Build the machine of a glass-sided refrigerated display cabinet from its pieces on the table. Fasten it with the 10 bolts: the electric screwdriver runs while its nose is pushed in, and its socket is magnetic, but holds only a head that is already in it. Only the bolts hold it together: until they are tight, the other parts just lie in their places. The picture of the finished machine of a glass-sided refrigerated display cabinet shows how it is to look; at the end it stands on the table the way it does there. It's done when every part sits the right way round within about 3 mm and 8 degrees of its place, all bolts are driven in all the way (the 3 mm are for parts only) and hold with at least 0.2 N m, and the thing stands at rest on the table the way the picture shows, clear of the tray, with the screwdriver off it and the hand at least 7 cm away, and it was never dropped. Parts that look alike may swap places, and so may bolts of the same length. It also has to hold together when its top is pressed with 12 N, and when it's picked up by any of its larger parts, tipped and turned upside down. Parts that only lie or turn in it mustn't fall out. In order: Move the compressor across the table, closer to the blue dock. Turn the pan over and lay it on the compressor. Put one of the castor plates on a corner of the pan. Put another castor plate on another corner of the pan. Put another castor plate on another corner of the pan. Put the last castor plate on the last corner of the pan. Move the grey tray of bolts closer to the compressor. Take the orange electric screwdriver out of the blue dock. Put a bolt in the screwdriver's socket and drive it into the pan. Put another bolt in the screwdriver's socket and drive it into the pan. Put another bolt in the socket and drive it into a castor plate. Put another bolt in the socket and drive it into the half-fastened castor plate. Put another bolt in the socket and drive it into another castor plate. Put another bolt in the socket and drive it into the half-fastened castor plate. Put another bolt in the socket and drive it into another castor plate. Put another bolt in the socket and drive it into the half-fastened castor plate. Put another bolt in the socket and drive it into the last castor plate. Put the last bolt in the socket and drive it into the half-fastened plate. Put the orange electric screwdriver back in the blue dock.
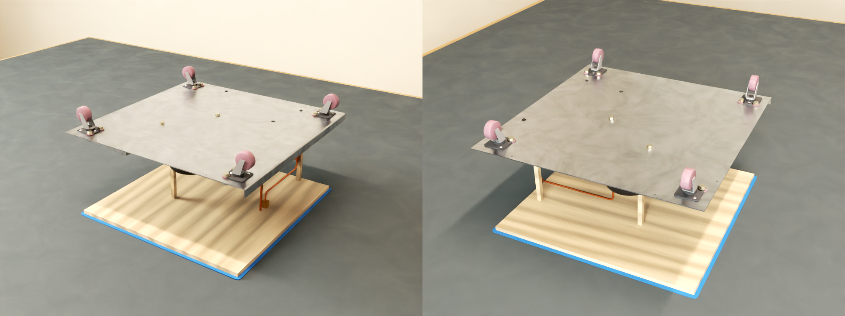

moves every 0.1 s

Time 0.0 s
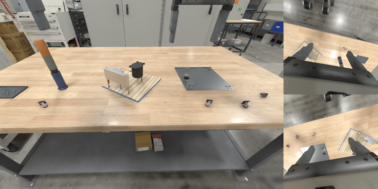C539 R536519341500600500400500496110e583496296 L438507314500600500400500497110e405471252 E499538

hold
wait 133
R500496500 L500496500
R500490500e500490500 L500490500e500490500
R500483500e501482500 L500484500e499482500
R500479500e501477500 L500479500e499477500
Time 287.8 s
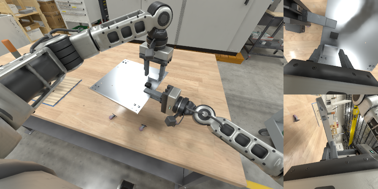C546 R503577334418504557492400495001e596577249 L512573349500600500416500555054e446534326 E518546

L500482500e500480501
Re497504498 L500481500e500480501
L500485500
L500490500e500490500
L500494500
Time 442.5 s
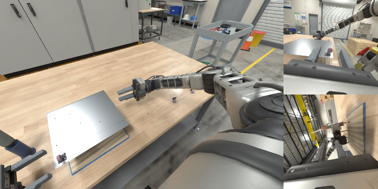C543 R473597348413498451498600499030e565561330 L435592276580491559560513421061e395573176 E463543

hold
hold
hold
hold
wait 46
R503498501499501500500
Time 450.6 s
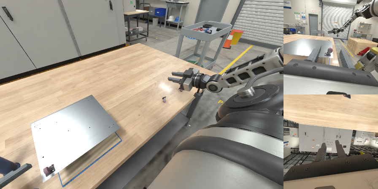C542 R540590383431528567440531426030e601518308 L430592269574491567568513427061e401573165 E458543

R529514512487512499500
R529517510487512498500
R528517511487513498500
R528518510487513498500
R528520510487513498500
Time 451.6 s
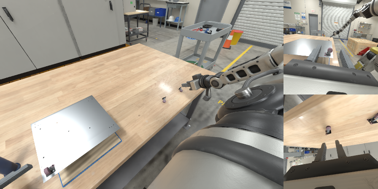C542 R568613393466563569413506452030e599521311 L430592269574491567568513427061e401573165 E458543

R504517503498502499500
R501510502
hold
hold
hold
R500500500
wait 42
R500501500
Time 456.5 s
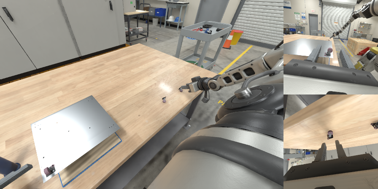C542 R569617394467564569412506453030e598524313 L430592269574491567568513427061e401573165 E458543

R500505500500499501500
R499510501
R498514501500499501500
R498515502500499501500
R497513503
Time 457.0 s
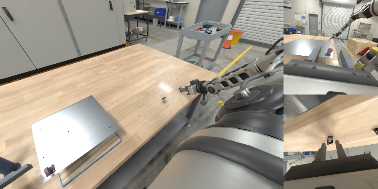C542 R568623395464564568413504451030e597528316 L430592269574491567568513427061e401573165 E458543

R497510505
R497507506
R496506506
R498503504
hold
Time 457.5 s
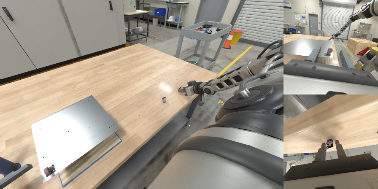C542 R566626397464564568413504451030e595533318 L430592269574491567568513427061e401573165 E458543

hold
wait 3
R500502500
R500503501
R500504500
R501503500
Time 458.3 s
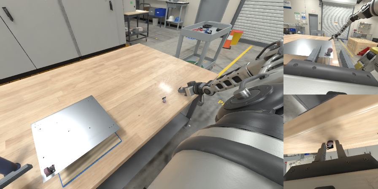C542 R566627397465564568413504451030e595533319 L430592269574491567568513427061e401573165 E458543

R501504500
R500504500
R500500500
hold
hold
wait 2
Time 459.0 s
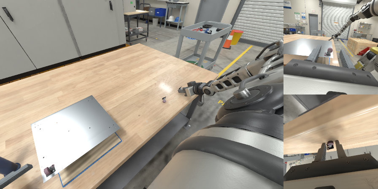C542 R566627397465564568413504451030e595534319 L430592269574491567568513427061e401573165 E458543

hold
hold
R500500500500500500494
hold
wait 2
R500500500500500500494
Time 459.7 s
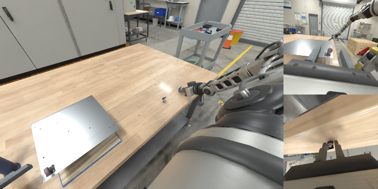C542 R566627397465564568413504451024e595533319 L430592269574491567568513427061e401573165 E458543

hold
hold
hold
R500500500500500500490
R500500500500500500490
R500500500500500500491
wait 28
E502500
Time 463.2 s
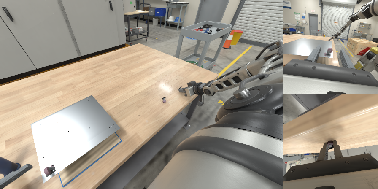C542 R566627397465564568413504451018e595534319 L430592269574491567568513427061e401573165 E458543

E518500
E548500
E581500
E605500
E611500
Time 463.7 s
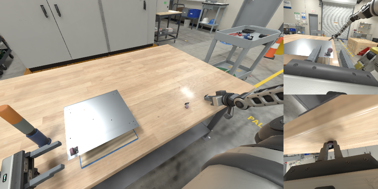C543 R600626375481564575404504472018e610532292 L439591281587491549549513414061e386572187 E474543

E598500
E567500
hold
hold
hold
